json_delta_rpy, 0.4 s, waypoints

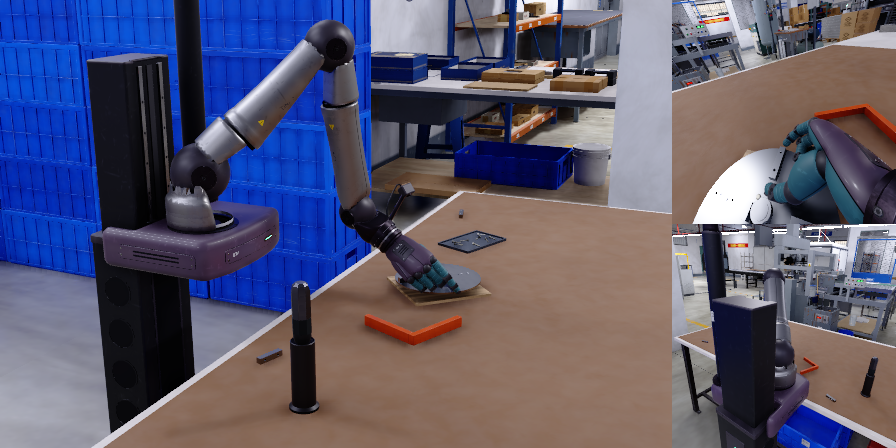R 478 260 36, 50 49 -71, 70 -71 0, 41, tips 17 7 125, 15 84 126, 6 44 72, -10 40 63, -22 39 57. Base. Camera 1053 -1382 682, -43 85 -29, 89 45 -1

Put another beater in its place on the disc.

{"arm": {"position": {"x": -12.9, "y": 2.6, "z": 39.3}, "rotation": {"roll": -0.3, "pitch": -0.1, "yaw": 0.1}, "grip": 0.44, "thumb": {"thumb_x": -1.7, "thumb_y": 1.3, "thumb_z": -0.2}, "index": {"index_x": 0.0, "index_y": 0.4, "index_z": 0.0}, "middle": {"middle_x": 0.0, "middle_y": 0.0, "middle_z": 2.0}, "ring": {"ring_x": 0.0, "ring_y": -0.5, "ring_z": 1.8}, "little": {"little_x": 0.0, "little_y": 0.3, "little_z": 2.6}}, "base": {"forward": 0.0, "left": 0.2, "turn_left": 0.0}}
